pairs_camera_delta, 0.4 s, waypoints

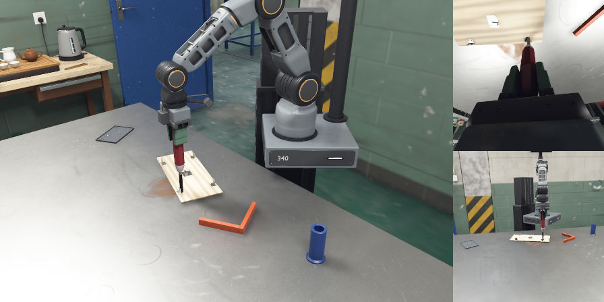R -144 -39 1175, 3 88 47, 52 39 -76, 28. Base. Camera 1477, -2 -88 -47

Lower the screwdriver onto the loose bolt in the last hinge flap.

position x=+3 y=+1 z=-2 rotation rx=+0.3 ry=+0.0 rz=+0.0 grip=-28 | base forward=+0 left=+0 turn_left=+0.0
